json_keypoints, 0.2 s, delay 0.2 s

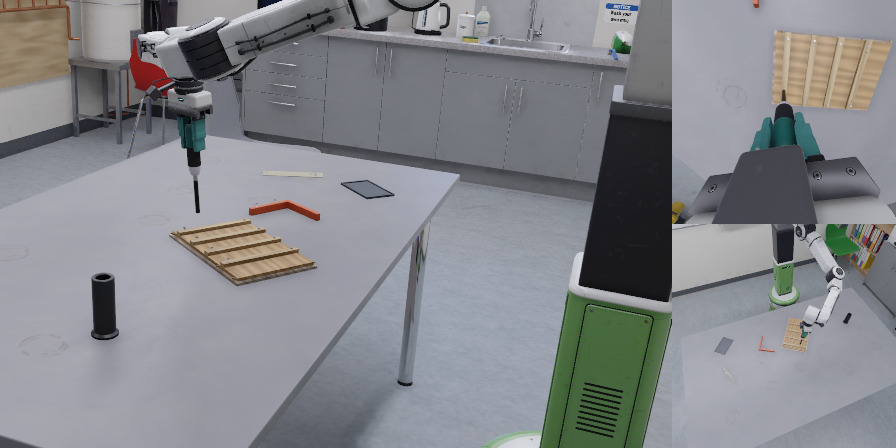R 853 -197 230, -5 -8 -100, -95 32 2, 31. Base. Camera -12 1332 682, 30 -89 -34, -94 -34 7
{"arm": {"points": [858.7, -187.1, 349.7, 877.2, -204.8, 229.8, 829.3, -188.5, 230.6]}, "base": [0.0, 0.0, 0.000]}

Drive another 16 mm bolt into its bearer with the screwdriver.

{"arm": {"points": [862.9, -181.2, 336.0, 873.0, -184.5, 216.0, 853.9, -178.8, 215.9]}}
